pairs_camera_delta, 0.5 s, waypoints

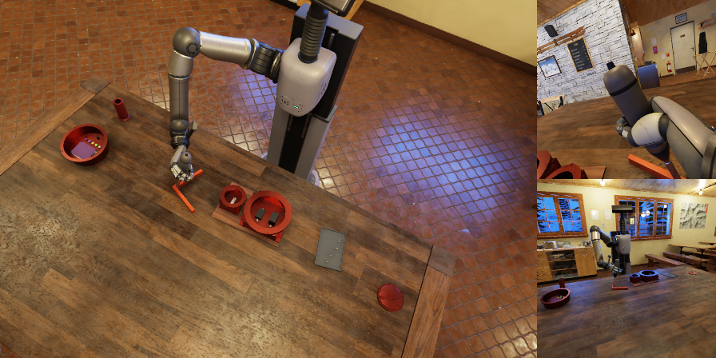R -265 -9 1168, 63 78 5, -63 54 -56, 0, tips 14 39 101, 17 47 104, 4 47 103, -10 46 101. Base. Camera 1168, 10 -51 -85

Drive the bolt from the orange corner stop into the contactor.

position x=-36 y=-2 z=-16 rotation rx=-5.6 ry=+18.5 rz=+8.9 thumb thumb_x=+3 thumb_y=+6 thumb_z=-2 index index_x=+0 index_y=-7 index_z=-3 middle middle_x=+0 middle_y=-1 middle_z=+0 | base forward=+0 left=+0 turn_left=+0.0
